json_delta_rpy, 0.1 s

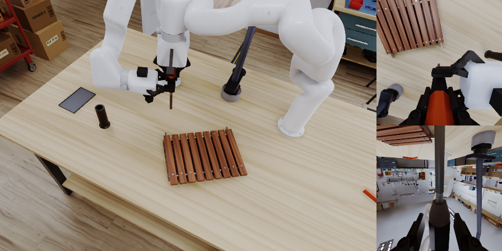R 323 -192 251, -40 92 1, -92 -40 0, 52. L 319 -185 301, -1 -1 -100, 40 -92 0, 30. Camera 958 134 887, -59 -21 -78, -42 90 8

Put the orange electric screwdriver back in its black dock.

{"right": {"grip": 0.13}, "left": {"grip": 0.00}}
